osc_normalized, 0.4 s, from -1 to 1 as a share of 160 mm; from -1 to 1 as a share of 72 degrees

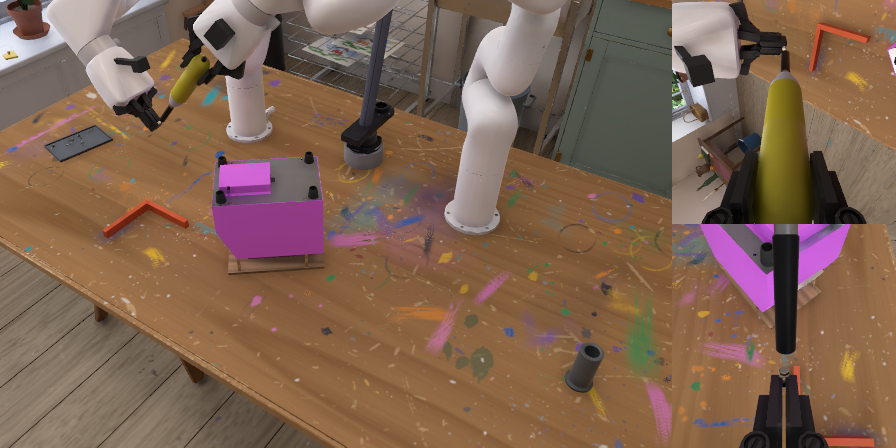R 425 -270 249, 0 71 -71, 100 0 0, 2. L 424 -99 416, 27 -61 -74, -7 76 -65, 33. Camera 1132 648 928, -63 -41 -66, -55 84 1

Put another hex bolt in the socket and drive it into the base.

[0.000, 0.033, 0.046, 0.000, 0.000, 0.000, 1.00, 0.000, 0.000, 0.000, 0.000, 0.000, 0.000, 1.00]
